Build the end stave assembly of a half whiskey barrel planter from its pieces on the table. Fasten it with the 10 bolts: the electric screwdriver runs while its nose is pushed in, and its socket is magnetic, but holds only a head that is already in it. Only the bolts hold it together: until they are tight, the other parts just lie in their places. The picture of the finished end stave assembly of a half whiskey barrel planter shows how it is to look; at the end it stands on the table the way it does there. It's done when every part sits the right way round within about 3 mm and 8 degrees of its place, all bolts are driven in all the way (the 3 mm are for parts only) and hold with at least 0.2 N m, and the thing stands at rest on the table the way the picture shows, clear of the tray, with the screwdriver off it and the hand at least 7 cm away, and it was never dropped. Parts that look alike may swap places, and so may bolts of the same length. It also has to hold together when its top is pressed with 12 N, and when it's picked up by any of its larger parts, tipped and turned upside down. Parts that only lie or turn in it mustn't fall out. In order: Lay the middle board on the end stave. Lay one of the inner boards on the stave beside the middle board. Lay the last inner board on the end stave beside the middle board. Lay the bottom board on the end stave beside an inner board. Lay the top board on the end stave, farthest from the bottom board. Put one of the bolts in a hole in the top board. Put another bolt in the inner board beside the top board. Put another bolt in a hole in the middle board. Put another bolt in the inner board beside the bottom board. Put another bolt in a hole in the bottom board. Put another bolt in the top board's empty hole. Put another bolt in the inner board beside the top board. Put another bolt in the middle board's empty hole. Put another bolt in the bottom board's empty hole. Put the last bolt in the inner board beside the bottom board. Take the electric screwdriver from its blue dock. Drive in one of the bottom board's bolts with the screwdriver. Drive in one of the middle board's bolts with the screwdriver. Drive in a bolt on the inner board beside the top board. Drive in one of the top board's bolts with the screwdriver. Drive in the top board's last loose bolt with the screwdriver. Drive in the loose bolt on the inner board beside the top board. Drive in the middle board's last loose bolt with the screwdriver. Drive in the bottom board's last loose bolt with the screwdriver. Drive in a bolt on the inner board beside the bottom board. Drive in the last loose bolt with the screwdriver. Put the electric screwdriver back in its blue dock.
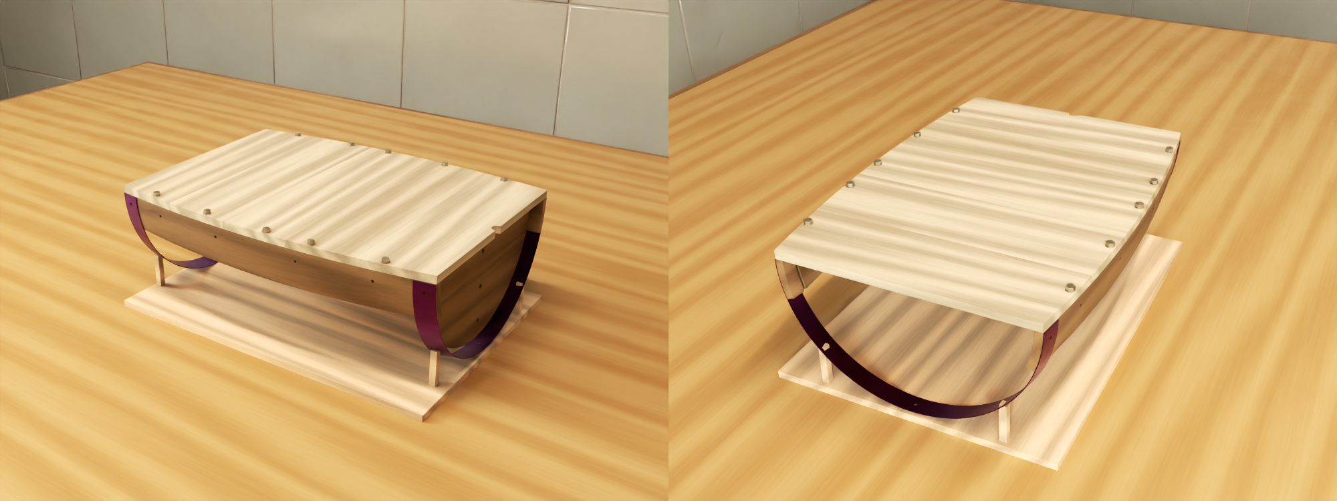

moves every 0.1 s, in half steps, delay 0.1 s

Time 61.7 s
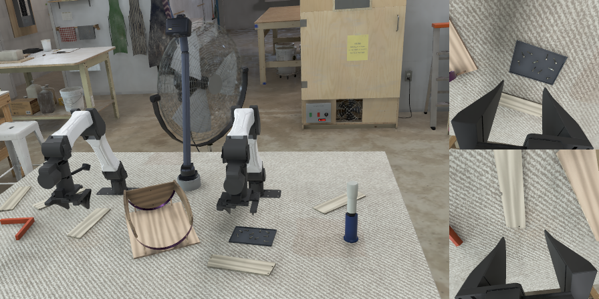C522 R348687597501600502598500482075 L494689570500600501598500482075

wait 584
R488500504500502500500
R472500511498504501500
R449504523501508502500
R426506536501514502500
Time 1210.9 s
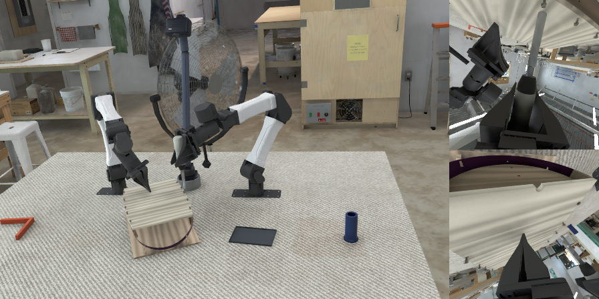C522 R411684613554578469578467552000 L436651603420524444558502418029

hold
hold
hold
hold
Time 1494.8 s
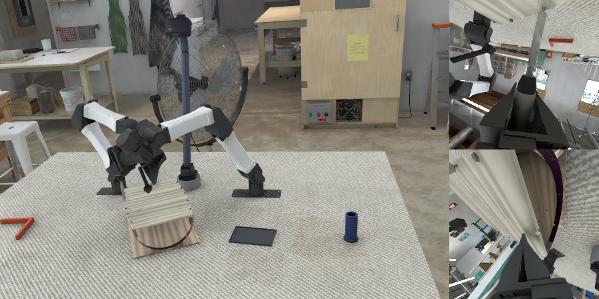C522 R413684629552568448495563577000 L380656608418527550448499415029

hold
hold
hold
hold
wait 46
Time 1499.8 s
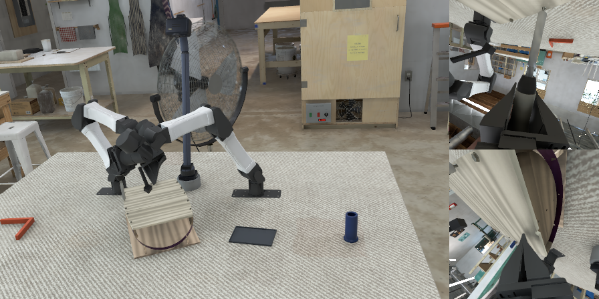C522 R413684629552568448495563577000 L380656608418527550448499415029

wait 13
L494484506
L500492500498502505500
L509504495501502502500
L512526498504500495500
L512548498507498487500
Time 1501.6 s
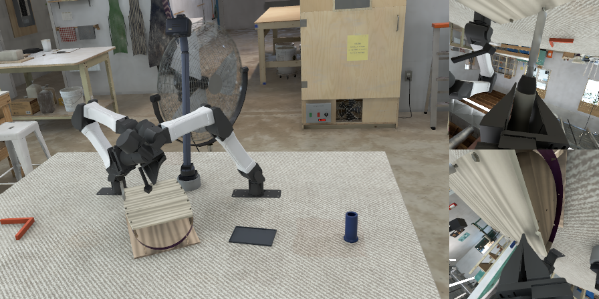C522 R413684629552568448495563577000 L381656607418527550447498415029

L515574499511496478500
L518594499513494470500
L521612498517492464500
L523626497521490459500
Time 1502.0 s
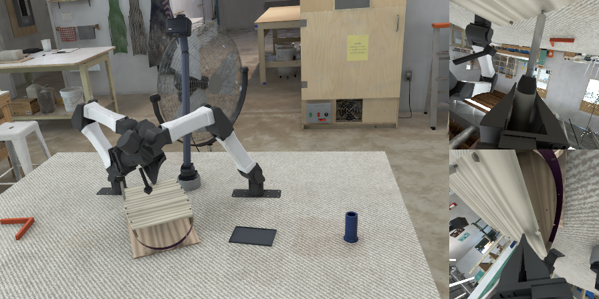C522 R413684629552568448495563577000 L381657607418527551447498415029

L524628498
L524626498521490459500
hold
hold
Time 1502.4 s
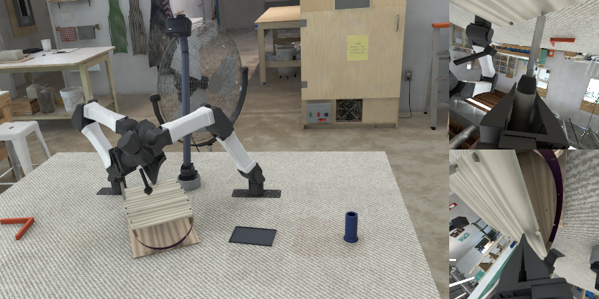C522 R413684629552568448495563577000 L381658608418526551447498415029

L524626498520488457500
hold
hold
L523626497
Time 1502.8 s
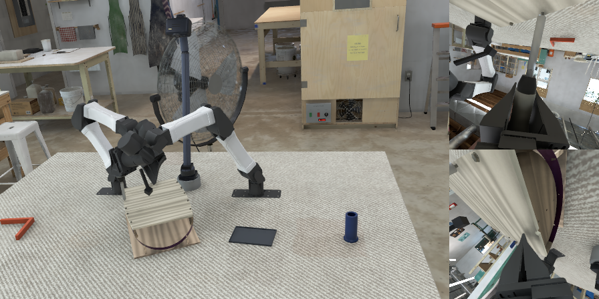C522 R413684629552568448495563577000 L381658608418526551447498415029

hold
hold
hold
hold
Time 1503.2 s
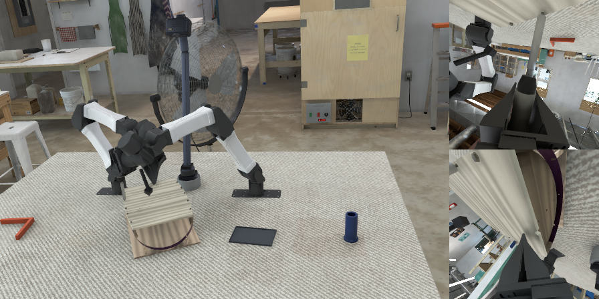C522 R413684629552568448495563577000 L381658608418526551447498415029

hold
hold
hold
hold
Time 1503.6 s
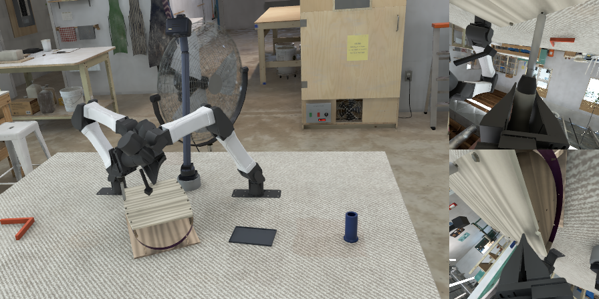C522 R413684629552568448495563577000 L381658608418526551447498415029

hold
hold
hold
hold
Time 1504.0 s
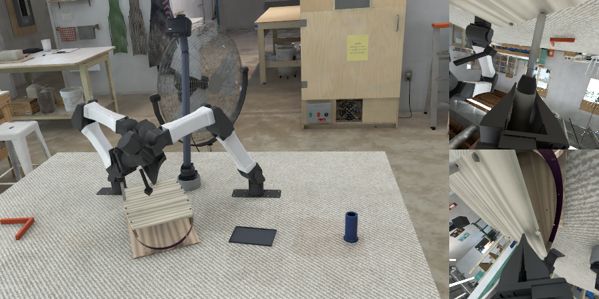C522 R413684629552568448495563577000 L381658608418526551447498415029

hold
hold
hold
hold
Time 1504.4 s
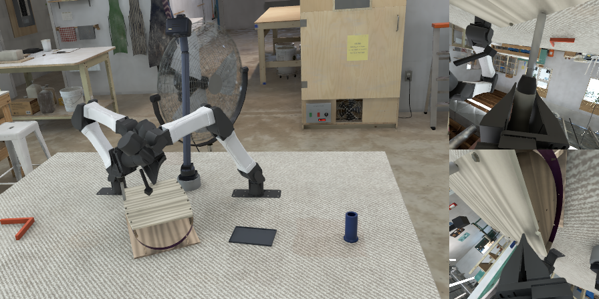C522 R413684629552568448495563577000 L381658608418526551447498415029

hold
hold
hold
hold
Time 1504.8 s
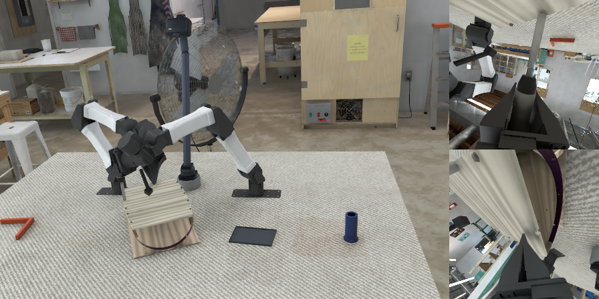C522 R413684629552568448495563577000 L381658608418526551447498415029

hold
hold
hold
hold
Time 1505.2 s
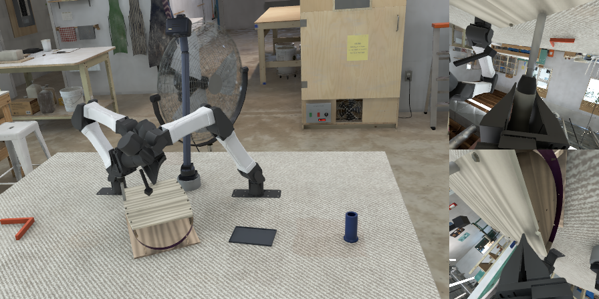C522 R413684629552568448495563577000 L381658608418526551447498415029

hold
hold
hold
hold
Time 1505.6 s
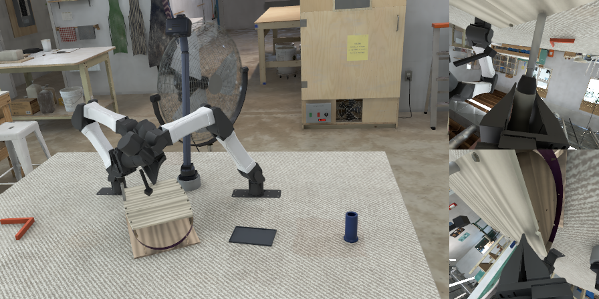C522 R413684629552568448495563577000 L381658607418527551447498415029

hold
hold
hold
hold
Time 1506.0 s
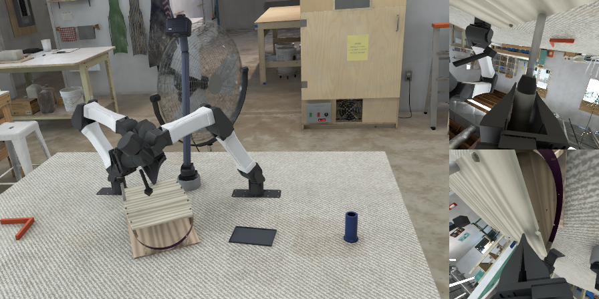C522 R413684629552568448495563577000 L381658607418527551447498415029

hold
hold
hold
hold
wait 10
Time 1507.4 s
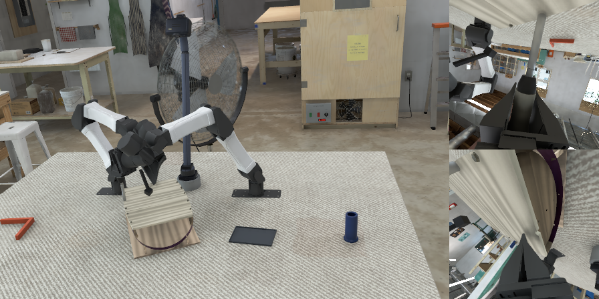C522 R413684629552568448495563577000 L381659607418527551447498415029

hold
hold
hold
hold
hold
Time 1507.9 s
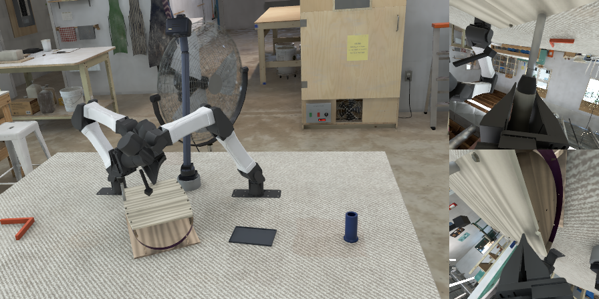C522 R413684629552568448495563577000 L381659607418527551447498415029

hold
hold
hold
hold
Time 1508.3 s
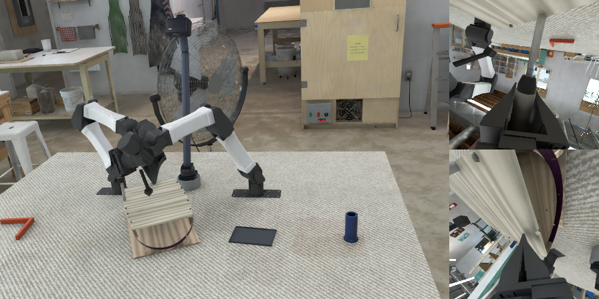C522 R413684629552568448495563577000 L381659607418527551447498415029

hold
hold
hold
hold
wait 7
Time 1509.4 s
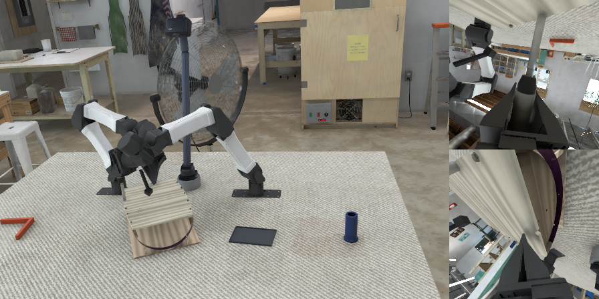C522 R413684629552568448495563577000 L381659607418527551447498415029

hold
hold
hold
hold
hold
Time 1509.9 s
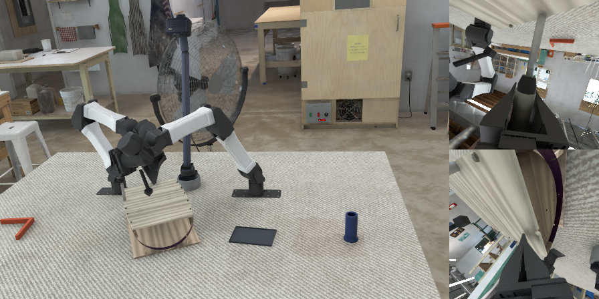C522 R413684629552568448495563577000 L381659607418527551447498415029

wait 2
L524618498
L514584497515492469500
L503536494506496485500
L498490492498498501500
L494452497492502515500
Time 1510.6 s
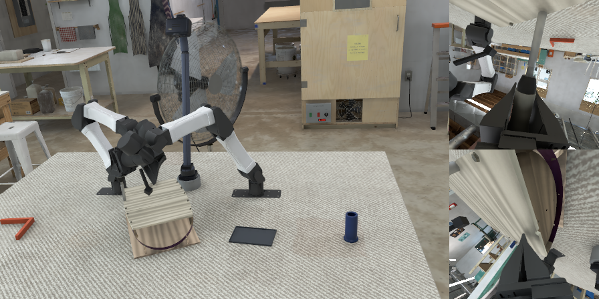C522 R413684629552568448495563577000 L381657608418526551446497416029

L493422499487504525500
L494400501483508532500
L495388503481508533500
L494384506
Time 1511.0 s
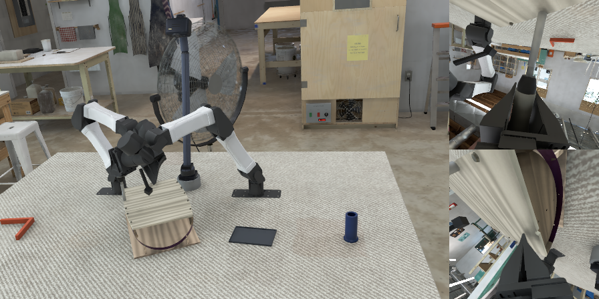C522 R413684629552568448495563577000 L380655607418525551446495416029

L497398504486508528500
L504428507492506518500
L506452506496504509500
L506468503499502503500
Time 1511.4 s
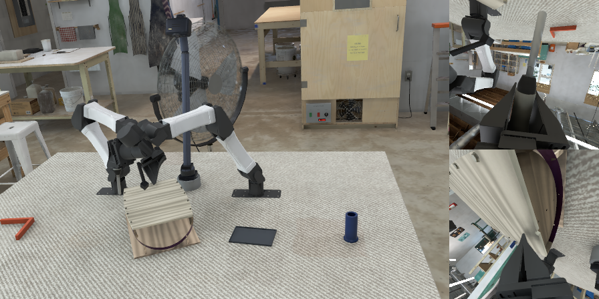C522 R413684629552568448495563577000 L380649607417523551446492416029

L507468508498496501500
L512466514496488500500
L533454519492472498500
L555436530490458499500
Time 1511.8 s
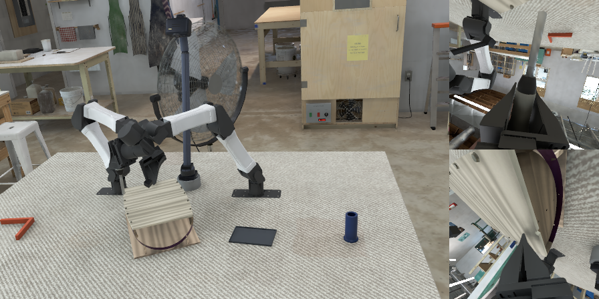C522 R413684629552568448495563577000 L383650608415529544453496412029

L580422534488444504500
L599418531488436511500
L613428523491430516500
L620444515495428521500
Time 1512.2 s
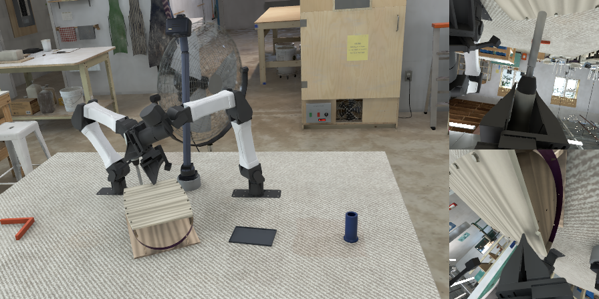C522 R413684629552568448495563577000 L399643613406534509488494401029

L623462509500430525500
R460568535 L620476503502434529500
L609482500501442531500
L595482499499450532500
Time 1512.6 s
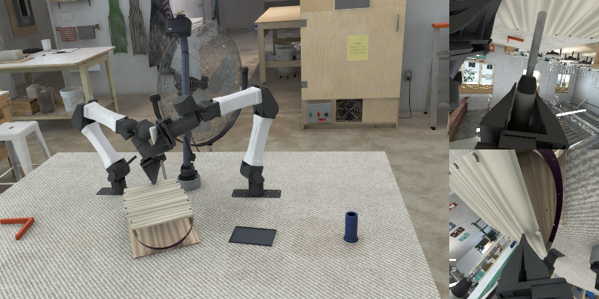C522 R413684629552568448495563577000 L420645614408528472528497404029

L571478496497462531500
L548474497496474530500
L523472497495486525500
L506470499
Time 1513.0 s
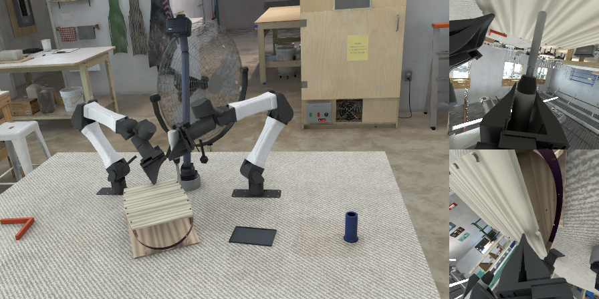C522 R413684629552568448495563577000 L431650614413523456546502411029

L496464500
L493458499
hold
hold
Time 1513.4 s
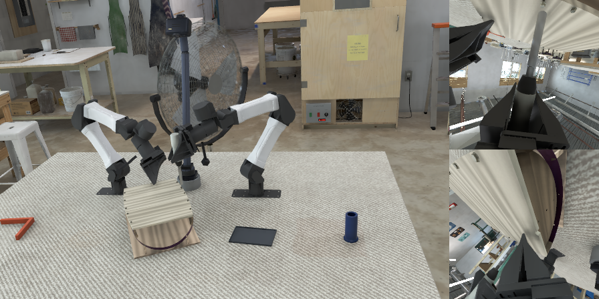C522 R413684629552568448495563577000 L432652614414523455546502411029

hold
hold
hold
hold
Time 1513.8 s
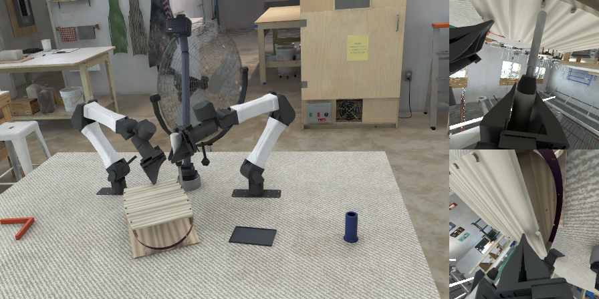C522 R413684629552568448495563577000 L432652614414523455546502411029

hold
hold
hold
hold
hold
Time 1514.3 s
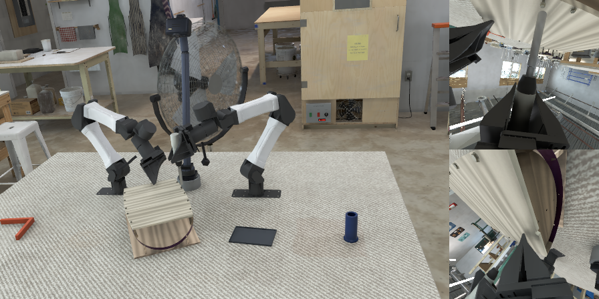C522 R413684629552568448495563577000 L432652614414523455546502411029

hold
hold
hold
hold
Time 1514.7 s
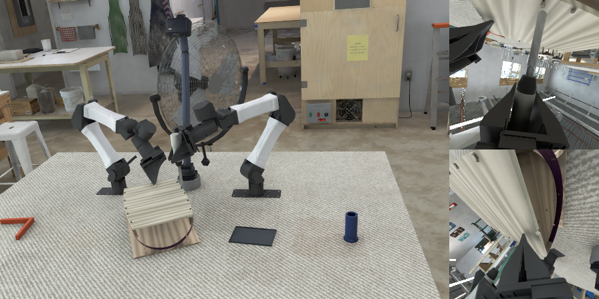C522 R413684629552568448495563577000 L432652614414523455546502411029

hold
hold
hold
hold
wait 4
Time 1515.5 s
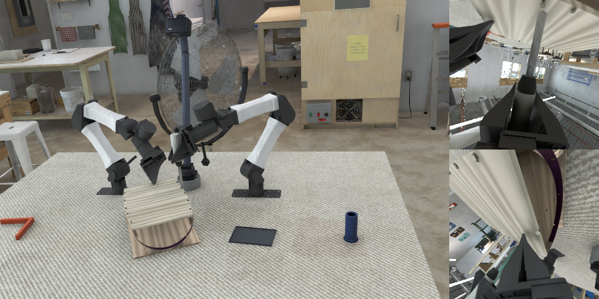C522 R413684629552568448495563577000 L432652614414523455546502411029

hold
hold
hold
hold
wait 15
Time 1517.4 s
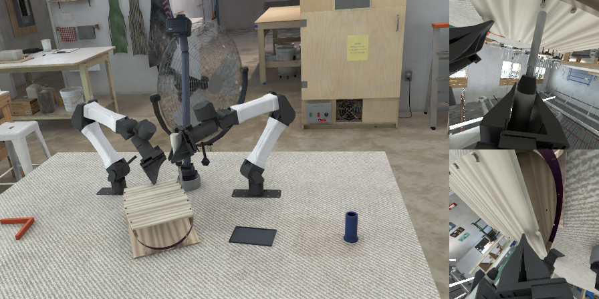C522 R413684629552568448495563577000 L432652614414523455546502411029

hold
hold
hold
hold
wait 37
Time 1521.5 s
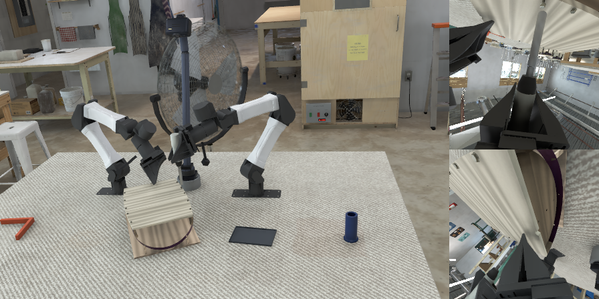C522 R413684629552568448495563577000 L432652614414523455546502411029

hold
hold
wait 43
L492450498
L487458498
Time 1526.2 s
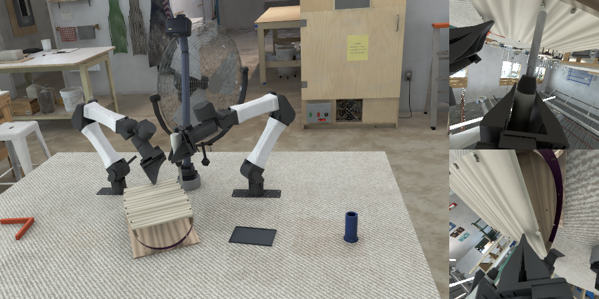C522 R413684629552568448495563577000 L432652614414523455546502411029

L485466497493500517500
L486464499
hold
L489456497
